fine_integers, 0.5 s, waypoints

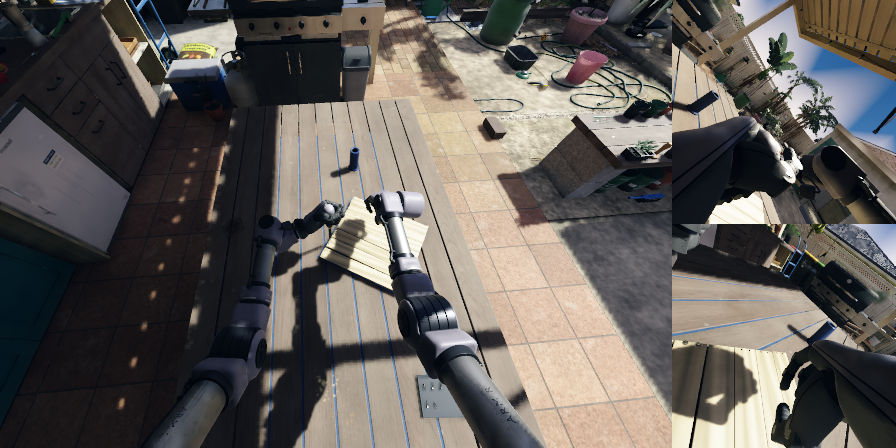R 696 -141 829, 0 1 -100, 91 42 0, 6, tips 15 31 109, 22 61 110, 5 44 74, -11 40 66, -27 38 59. L 601 -39 974, -26 -96 11, -96 25 -8, 0, tips 36 -61 104, 21 -36 70, 5 -35 70, -11 -31 64, -26 -32 58. Base. Head 0 60. Camera 226 0 1578, 50 0 -87, 0 -100 0
69588,-14144,82854,-16812,-26459,-134,599,1496,3138,10867,2214,6107,10982,500,4367,7403,-1133,4040,6601,-2703,3755,5934,60060,-3939,97398,9011,-12816,11116,0,3564,-6105,10409,2090,-3578,7040,500,-3480,6956,-1052,-3094,6414,-2590,-3201,5761,0,0,0,-15,10478

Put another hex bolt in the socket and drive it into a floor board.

69613,-14143,82870,-16809,-26460,-136,563,1503,3144,10867,2186,6086,11004,500,4331,7361,-1146,4049,6525,-2724,3725,5914,60034,-3939,97144,9050,-12868,11091,0,3471,-6364,10286,2085,-4341,5597,600,-4341,5803,-1052,-4395,5513,-2689,-4096,4802,1,0,0,-20,10478
